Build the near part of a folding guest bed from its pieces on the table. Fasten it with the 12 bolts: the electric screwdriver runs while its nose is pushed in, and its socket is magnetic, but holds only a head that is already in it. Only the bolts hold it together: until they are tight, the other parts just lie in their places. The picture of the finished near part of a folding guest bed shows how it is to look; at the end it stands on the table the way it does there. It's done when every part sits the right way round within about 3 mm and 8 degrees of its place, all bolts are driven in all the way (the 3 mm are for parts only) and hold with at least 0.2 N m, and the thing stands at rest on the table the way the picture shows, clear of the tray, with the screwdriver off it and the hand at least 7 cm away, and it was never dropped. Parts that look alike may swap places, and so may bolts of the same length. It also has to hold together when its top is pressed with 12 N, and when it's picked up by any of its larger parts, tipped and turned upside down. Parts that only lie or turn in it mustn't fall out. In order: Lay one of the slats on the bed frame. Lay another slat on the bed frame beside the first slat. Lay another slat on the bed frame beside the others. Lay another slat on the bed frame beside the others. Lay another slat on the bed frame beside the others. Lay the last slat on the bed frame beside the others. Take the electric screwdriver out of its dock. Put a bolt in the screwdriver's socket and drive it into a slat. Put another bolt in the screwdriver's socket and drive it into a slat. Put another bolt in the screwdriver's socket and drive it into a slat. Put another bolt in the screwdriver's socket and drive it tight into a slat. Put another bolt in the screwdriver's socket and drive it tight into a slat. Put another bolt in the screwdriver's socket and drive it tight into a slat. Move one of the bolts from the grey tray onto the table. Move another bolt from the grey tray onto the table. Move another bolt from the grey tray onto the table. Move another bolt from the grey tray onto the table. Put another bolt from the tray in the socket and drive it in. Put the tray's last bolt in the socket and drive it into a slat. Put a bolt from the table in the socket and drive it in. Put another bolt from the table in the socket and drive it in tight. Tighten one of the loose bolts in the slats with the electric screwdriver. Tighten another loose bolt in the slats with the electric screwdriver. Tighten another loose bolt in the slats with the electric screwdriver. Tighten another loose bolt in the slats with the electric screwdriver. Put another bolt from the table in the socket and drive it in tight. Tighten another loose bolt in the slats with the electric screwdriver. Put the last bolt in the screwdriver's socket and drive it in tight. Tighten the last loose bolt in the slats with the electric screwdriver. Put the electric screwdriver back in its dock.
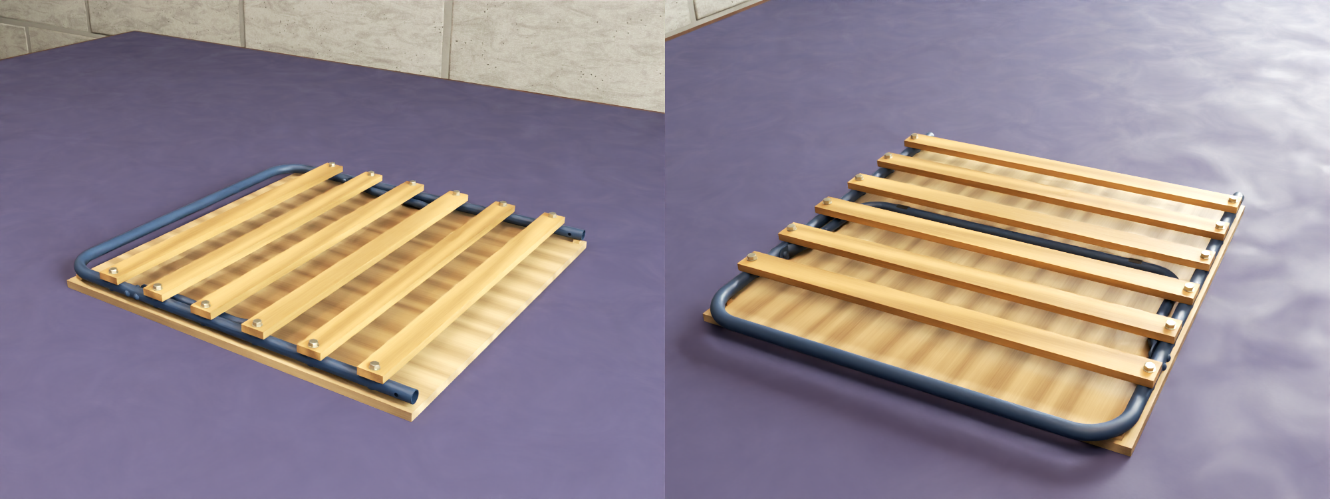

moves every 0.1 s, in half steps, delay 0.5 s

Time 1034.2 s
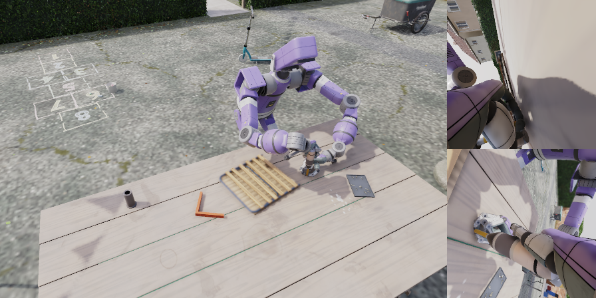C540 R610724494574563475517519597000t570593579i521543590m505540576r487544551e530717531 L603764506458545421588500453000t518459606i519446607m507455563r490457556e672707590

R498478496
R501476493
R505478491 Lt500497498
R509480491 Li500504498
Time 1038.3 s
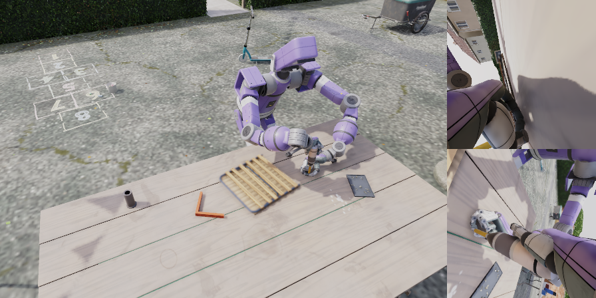C540 R610716491574562475517519597000t570593579i521543590m505540576r487544551e532711529 L604763507458545422588500453000t518458605i519447607m507455565r490458558e674706591

R437464452493522508500 L516444501515456495500i500499499m500500502
R429476448491526509500 L518454496518446496500m500500502
R421486445491528509500 L519466493521442497500m500500502
R423496446492530511500 L521476492521442499500
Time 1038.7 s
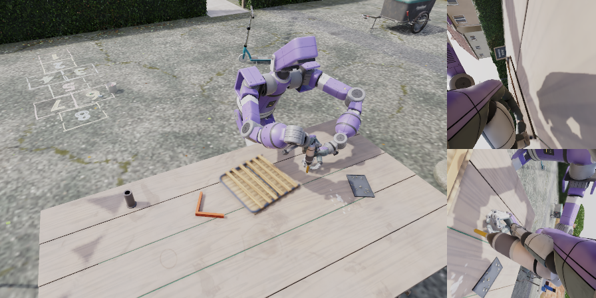C540 R603708484573562471520521596000t570593579i521543590m505540576r487544551e531705527 L607754512465548420591500460002t518465606i518440608m506456571r490459566e681697597

R422500444492530511500 L522478490522440500500
R425506445494528510500e461488505 L523484489523438502500
R425514445494528510500 L523486489522438505500e455440475
R432524450494526510500 L522490490519440507500e468472480
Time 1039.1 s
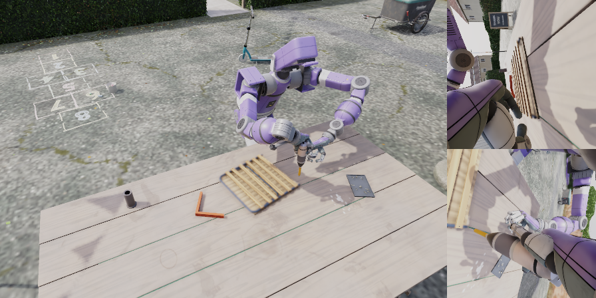C540 R588703473563563456535527590000t570593579i521543590m505540576r487544551e524700527 L613745512496559419600500495004t518467606i518439608m506456574r490460566e681679597

R440532453494524510500 L523490487518440509500e481498483
R452542463495520509500 L523496489519440511500e489516481
R463538473497514508500 L523494487518442514500
R478524486500510504500 L524496486516440515500
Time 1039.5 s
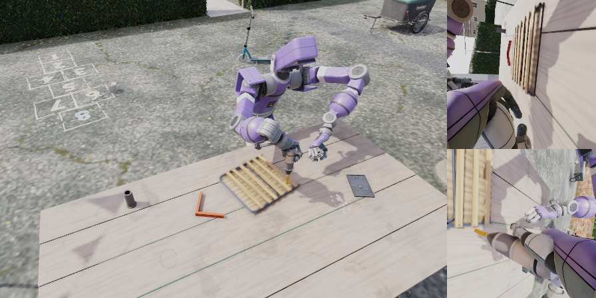C540 R571705460548564440551535579000t570593579i521543590m505540576r487544551e516697527 L619742510528572436592499539004t518467606i518439607m506456574r490460566e673664592

R491514495 L527500487514440515500
L527498487510440517500
L530498488508438521500e482504484
L530500488506440522500
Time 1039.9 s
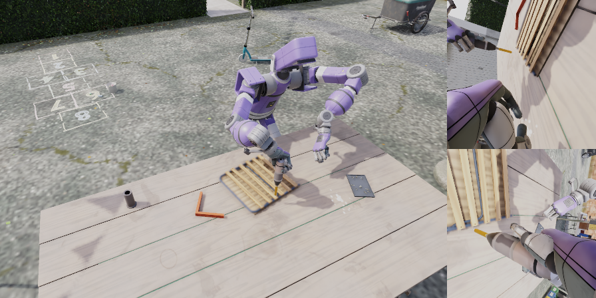C540 R560712452536564432560541569000t570593579i521543590m505540576r487544551e511698529 L625740508544581462567498574004t518467606i518439607m506456574r490460566e669664589

L532498487505440520500
L532502489503440521500
L532504489499440521500e490510489
L531504492497440521500
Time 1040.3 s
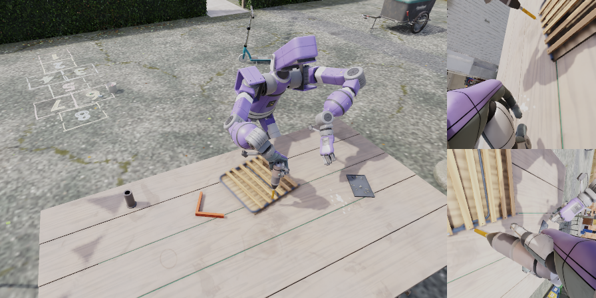C540 R559714451534564431561541568000t570593579i521543590m505540576r487544551e511699529 L631741507543590490529497596004t518467606i518439607m506456574r490460566e665665585

R499498503 L531504492496440520500
L532508493493440519500
L531506492490440520500e497512495
L531508494489442519500
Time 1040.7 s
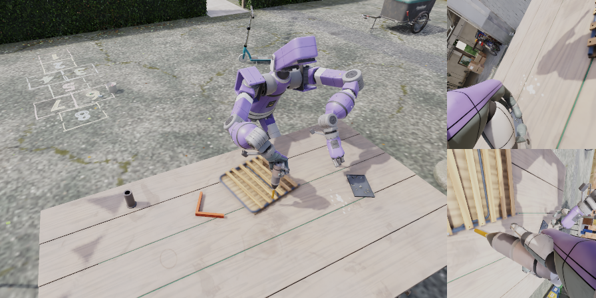C540 R559714451534564431561541568000t570593579i521543590m505540576r487544551e511699529 L637742505529595508485496599004t518467606i518439607m506456574r490460566e663668582

L532508493486440518500
L531510494485440514500
L531512496484440512500
L530514497483440510500e496512495
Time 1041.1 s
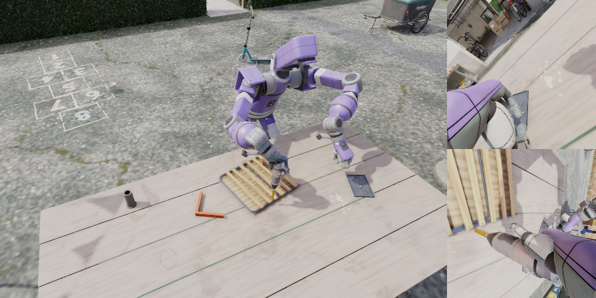C540 R559714451534564431561541568000t570593579i521543590m505540576r487544551e511699529 L643743503509599512445495584004t518467606i518439607m506456574r490460566e662671581

L530516497482440509500
L527516496479440508500
L525520497478440506500
L526528499479442503500e488522488
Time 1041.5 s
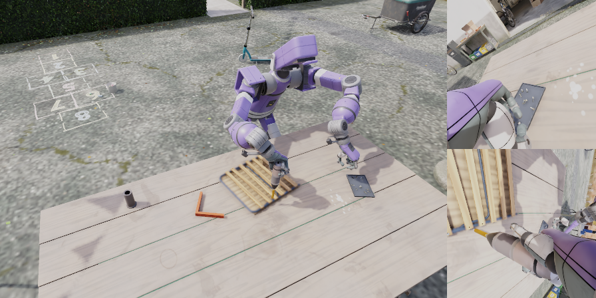C540 R559714451534564431561541568000t570593579i521543590m505540576r487544551e511699529 L649745501494600502415494552004t518467606i518439607m506456574r490460566e662675580

L523534498480446501500
L519538498482452500500
L514536498486462498500
L512528501492476497500
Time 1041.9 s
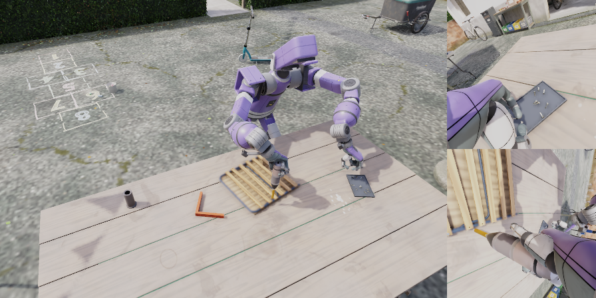C540 R559714451534564431561541568000t570593579i521543590m505540576r487544551e511699529 L654749500491598484401493512004t518467606i518439607m506456574r490460566e661679579

hold
L500502500
hold
hold
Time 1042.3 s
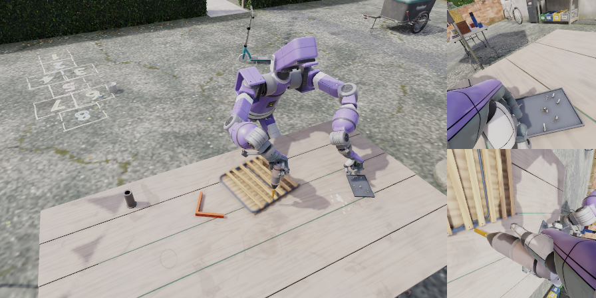C540 R559714451534564431561541568000t570593579i521543590m505540576r487544551e511700529 L659756499499595469403492478004t518467606i518439607m506456574r490460566e658685576

hold
hold
hold
hold
hold
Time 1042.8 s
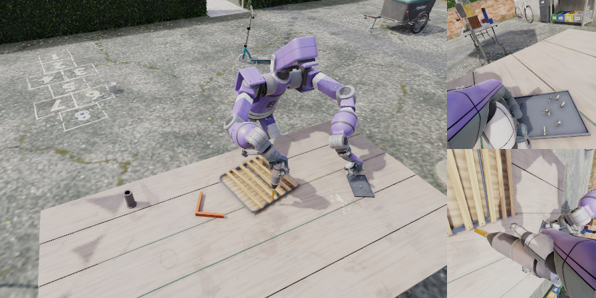C540 R559714451534564431561541568000t570593579i521543590m505540576r487544551e511700529 L660758499501595468404492474004t518467606i518439607m506456574r490460566e657687575

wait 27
R498500501
R495504503
R490506502
R490506502
R492506502
hold
hold
hold
hold
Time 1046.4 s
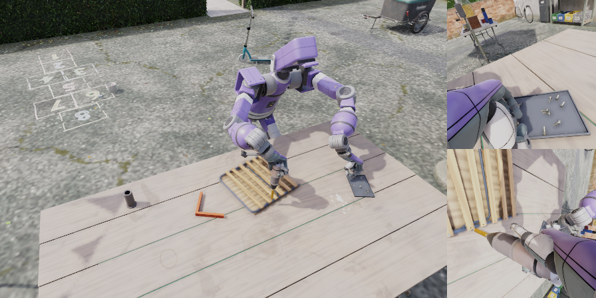C540 R558715451534564431561541568000t570593579i521543590m505540576r487544551e510701530 L660758499501595468404492474004t518467606i518439607m506456574r490460566e657687575

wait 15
R499498503
R499500503
R498502501
R498502501
R498502501
R501500502
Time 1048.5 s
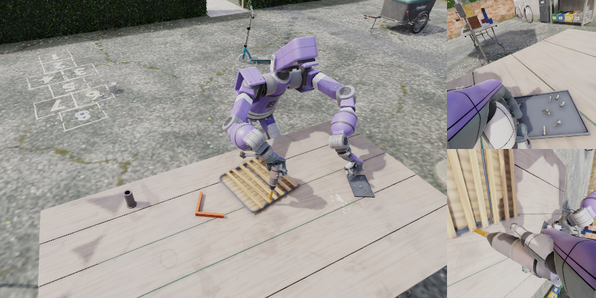C540 R557716451534564431561541568000t570593579i521543590m505540576r487544551e509701530 L660758499501595468404492474004t518467606i518439607m506456574r490460566e657687575

R501500502
R501500502
R500500500
R500500500
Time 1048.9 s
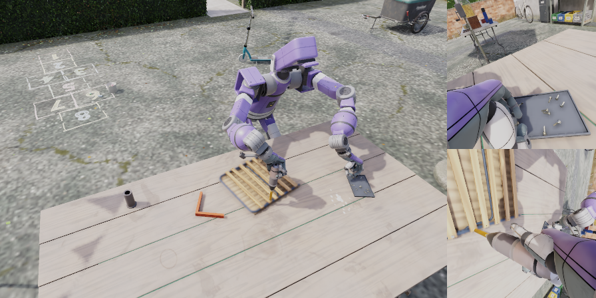C540 R557717451534564431561541568000t570593579i521543590m505540576r487544551e509702530 L660758499501595468404492474004t518467606i518439607m506456574r490460566e657687575

hold
R499500503
R499500503
R500500500
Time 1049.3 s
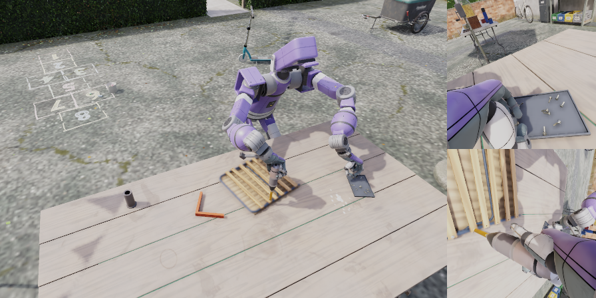C540 R557717451534564431561541568000t570593579i521543590m505540576r487544551e509702530 L660758499501595468404492474004t518467606i518439607m506456574r490460566e657687575

R500500500
R498500501
R496500500
R495498498
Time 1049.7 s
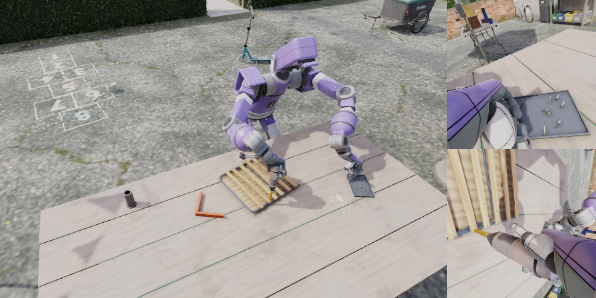C540 R557718451534564431561541568000t570593579i521543590m505540576r487544551e509702530 L660758499501595468404492474004t518467606i518439607m506456574r490460566e657687575

R496498497
hold
R499500498
R498500501
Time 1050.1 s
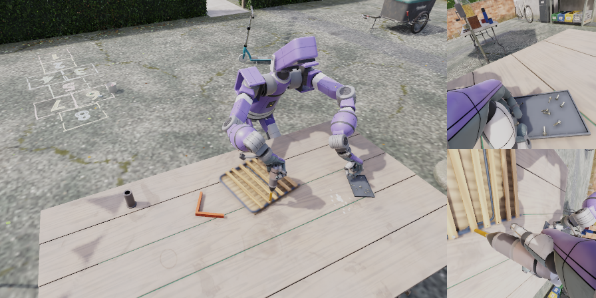C540 R556718451534564431561541568000t570593579i521543590m505540576r487544551e509702530 L660758499501595468404492474004t518467606i518439607m506456574r490460566e657687575

R498500501
R498500501
R501500502
R501502502
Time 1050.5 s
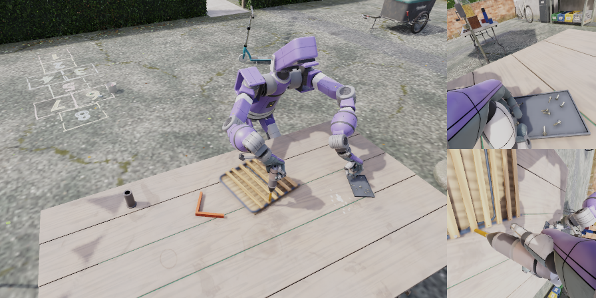C540 R556719450534564431561541568000t570593579i521543590m505540576r487544551e509702530 L660758499501595468404492474004t518467606i518439607m506456574r490460566e657687575

hold
R500498500
hold
hold
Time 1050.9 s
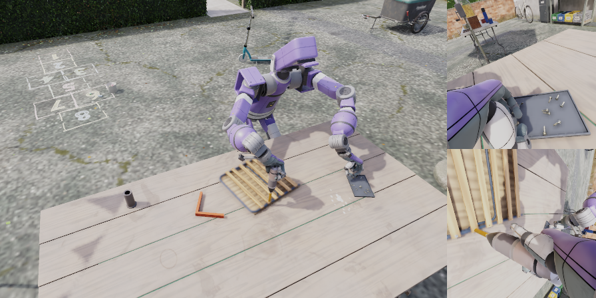C540 R556719450534564431561541568000t570593579i521543590m505540576r487544551e509702530 L660758499501595468404492474004t518467606i518439607m506456574r490460566e657687575

hold
hold
hold
hold
hold
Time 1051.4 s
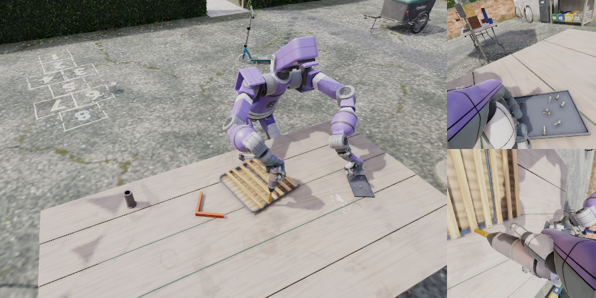C540 R556719450534564431561541568000t570593579i521543590m505540576r487544551e509702530 L660758499501595468404492474004t518467606i518439607m506456574r490460566e657687575

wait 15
R498500501
R499500498500500500500
R500500500
hold
hold
R496500500
R495500498
R498500496r500502497
R503498496
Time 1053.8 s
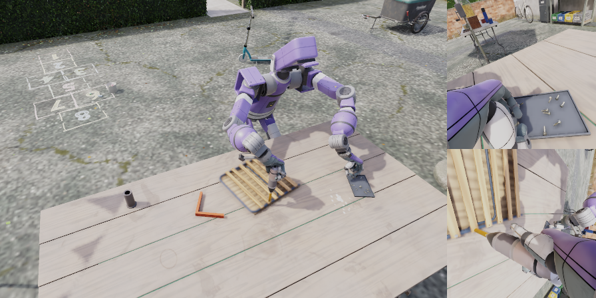C540 R556719450534564431561541568000t570593579i521543590m505540576r487544551e509702530 L660758499501595468404492474004t518467606i518439607m506456574r490460566e657687575

R506498499
R506498504
R503498507
R496498506
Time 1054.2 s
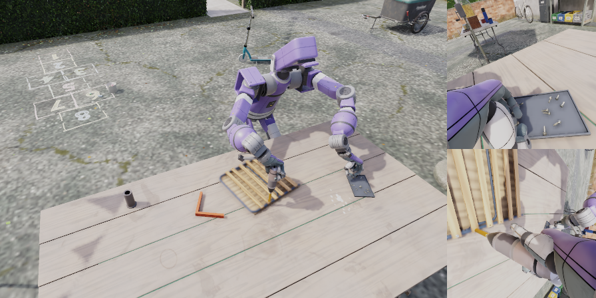C540 R555719450534564431561541568000t570593579i521543590m505540576r487544551e509702530 L660758499501595468404492474004t518467606i518439607m506456574r490460566e657687575

R494500501
R494500496
R497500495
R503500496
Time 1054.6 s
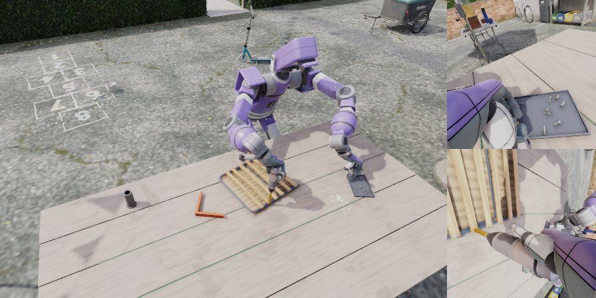C540 R556719450533564431561541568000t570593579i521543590m505540576r487544551e509702530 L660758499501595468404492474004t518467606i518439607m506456574r490460566e657687575

R506500499
R506500504
R503500507
R498498505
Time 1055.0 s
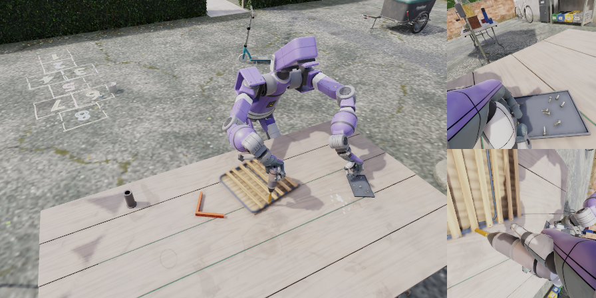C540 R555719450534564431561541568000t570593579i521543590m505540576r487544550e509702530 L660758499501595468404492474004t518467606i518439607m506456574r490460566e657687575

R494498501
R494498496i500497493
R496500495
R503500496
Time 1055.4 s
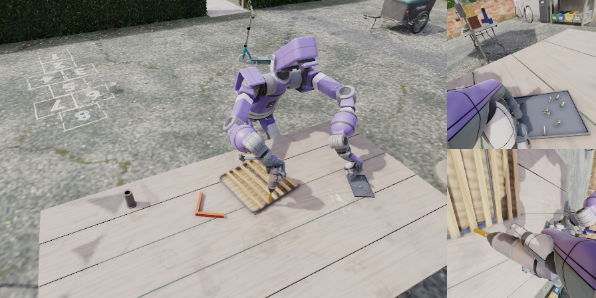C540 R556719450533564431561541568000t570593579i521543589m505540576r487544550e509702530 L660758499501595468404492474004t518467606i518439607m506456574r490460566e657687575

R504500500
R504498503
R502498504
hold
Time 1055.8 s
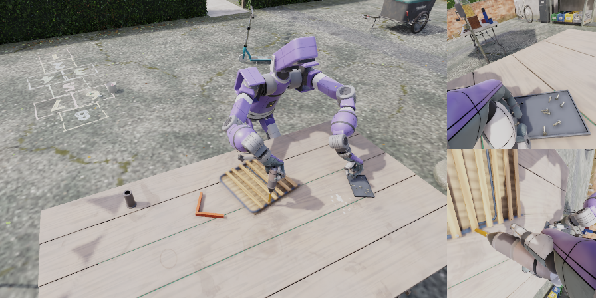C540 R555719450534564431561541568000t570593579i521543589m505540576r487544550e509702530 L660758499501595468404492474004t518467606i518439607m506456574r490460566e657687575

R497498499
hold
hold
hold
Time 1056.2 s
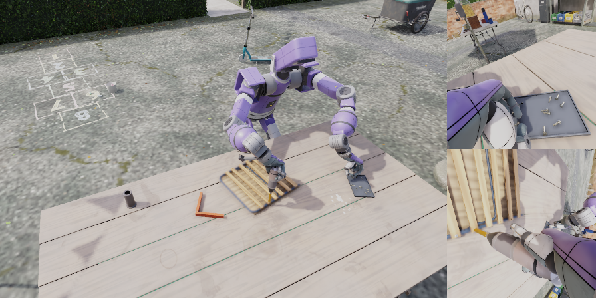C540 R556719450534564431561541568000t570593579i521543589m505540576r487544550e510702530 L660758499501595468404492474004t518467606i518439607m506456574r490460566e657687575

hold
Re534528497
hold
hold
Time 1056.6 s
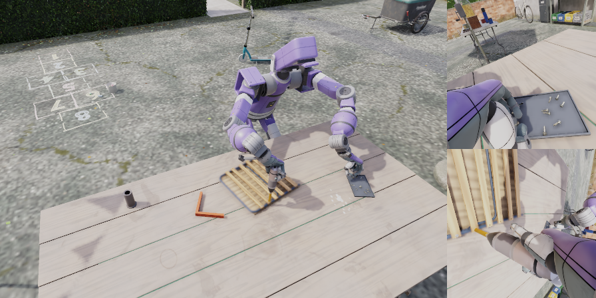C540 R556719450534564431561541568000t570593579i521543589m505540576r487544550e510702530 L660758499501595468404492474004t518467606i518439607m506456574r490460566e657687575

hold
R501500502
Rr501502497
hold
hold
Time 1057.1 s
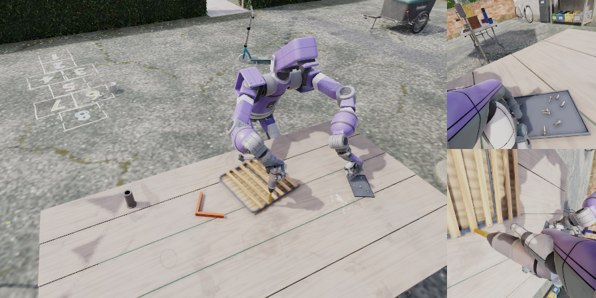C540 R556719450534564431561541568000t570593579i521543589m505540576r487544550e514705529 L660758499501595468404492474004t518467606i518439607m506456574r490460566e657687575

hold
hold
hold
hold
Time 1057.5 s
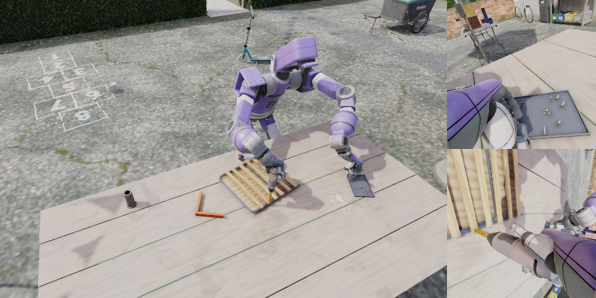C540 R556719450534564431561541568000t570593579i521543589m505540576r487544550e514705529 L660758499501595468404492474004t518467606i518439607m506456574r490460566e657687575

Rm500501493
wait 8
R500502500
R500504500
R501506497
R501508497
R501508497
R502510499
hold
R501506497
hold
hold
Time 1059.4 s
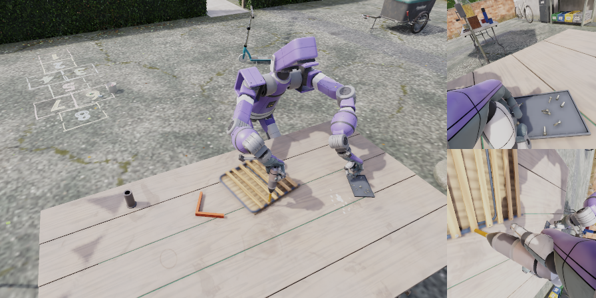C540 R556719450533565431561541568000t570593579i521543589m505540576r487544550e514705529 L660758499501595468404492474004t518467606i518439607m506456574r490460566e657687575

hold
hold
hold
hold
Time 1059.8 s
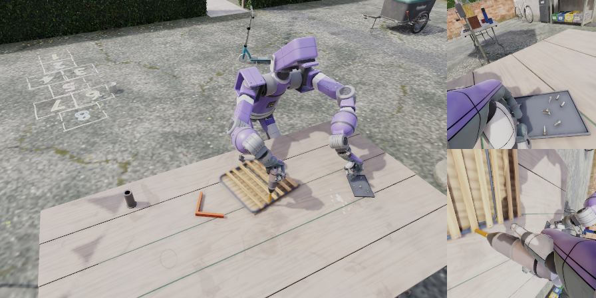C540 R556720450533565432561541568000t570593579i521543589m505540576r487544550e514705529 L660758499501595468404492474004t518467606i518439607m506456574r490460566e657687575

hold
hold
hold
hold
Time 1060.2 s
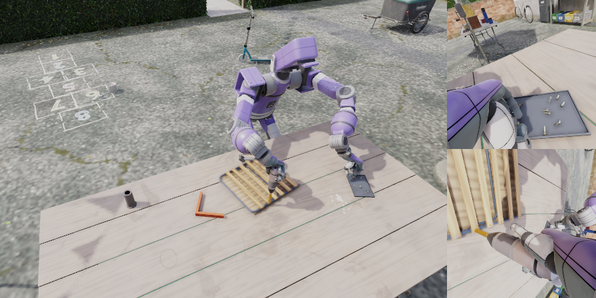C540 R556720450533565432561541568000t570593579i521543589m505540576r487544550e514705529 L660758499501595468404492474004t518467606i518439607m506456574r490460566e657687575

hold
hold
hold
hold
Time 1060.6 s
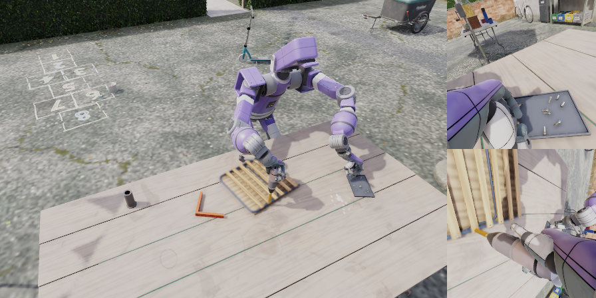C540 R556720450533565432561541568000t570593579i521543589m505540576r487544550e514705529 L660758499501595468404492474004t518467606i518439607m506456574r490460566e657687575

hold
hold
hold
hold
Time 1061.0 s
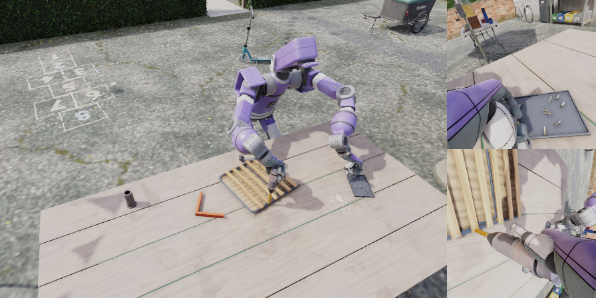C540 R556720450533565432561541568000t570593579i521543589m505540576r487544550e514705529 L660758499501595468404492474004t518467606i518439607m506456574r490460566e657687575

hold
R499502498
R499498498
R497496508492500497500
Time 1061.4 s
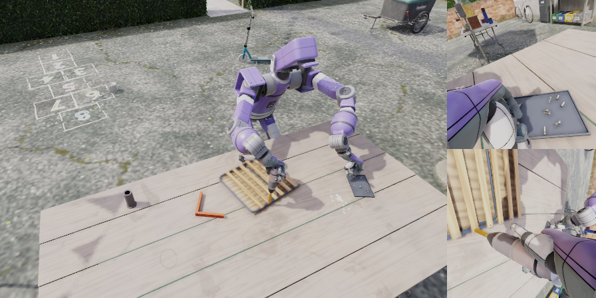C540 R556720450533565432561541568000t570593579i521543589m505540576r487544550e514705529 L660758499501595468404492474004t518467606i518439607m506456574r490460566e657687575

R493496523481500493500
R488494539472500491500
R485494547464500490500
R485498552462498489500
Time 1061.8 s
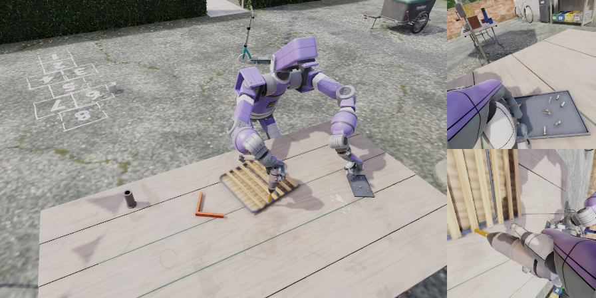C540 R556720450533565432561541568000t570593579i521543589m505540576r487544550e514705529 L660758499501595468404492474004t518467606i518439607m506456574r490460566e657687575

R486500553462498489500
R488502545469498490500
R492498535476498491500
R497486512489498496500
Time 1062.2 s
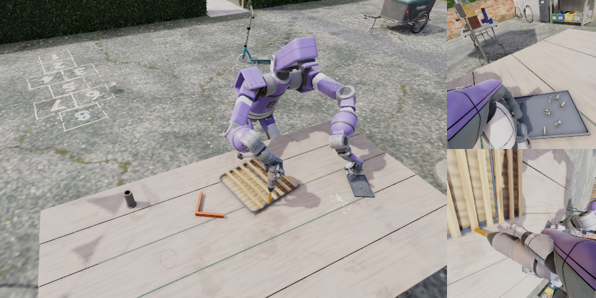C540 R554718455535554423562548562000t570593579i521543589m505540576r487544550e503717536 L660758499501595468404492474004t518467606i518439607m506456574r490460566e657687575

R503474492503500501500
R510466464522500505500
R514464445538500511500
R517466439544500512500
